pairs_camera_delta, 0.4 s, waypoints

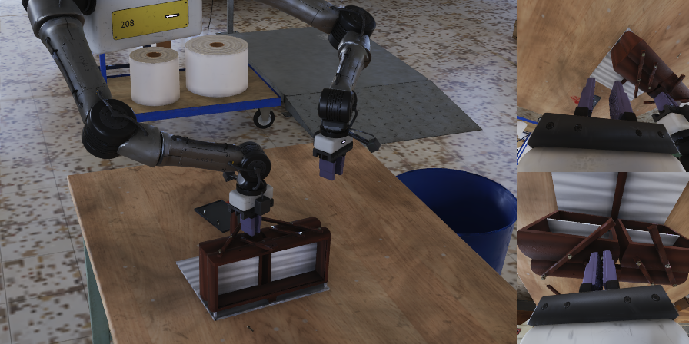R -18 130 1890, -2 88 47, 73 -31 61, 6. L 177 -3 1945, -2 88 47, -62 35 -70, 26. Base. Camera 1174, 2 -89 -46

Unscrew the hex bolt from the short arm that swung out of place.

R: position x=-1 y=+0 z=+0 rotation rx=+0.7 ry=-49.3 rz=-25.7 grip=-6 | L: position x=+0 y=+0 z=+0 | base forward=+0 left=+0 turn_left=+0.0
